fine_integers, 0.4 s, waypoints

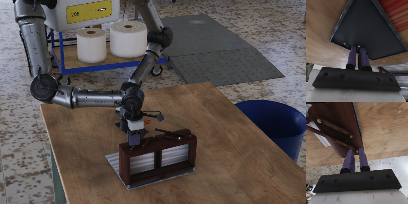R 506 -58 210, 0 0 -100, 96 -29 0, 15. L 128 140 21, 17 -30 -94, 86 50 0, 10. Base. Camera 1778 -906 1174, -71 52 -46, 58 81 2
50556,-5817,21036,-25237,-18699,-62,1504,12830,13985,2088,14070,24466,-2594,986,0,0,0

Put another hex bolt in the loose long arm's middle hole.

50554,-5839,21039,-25238,-18701,-57,1504,12926,13897,1890,14064,24413,-2524,802,8,16,4
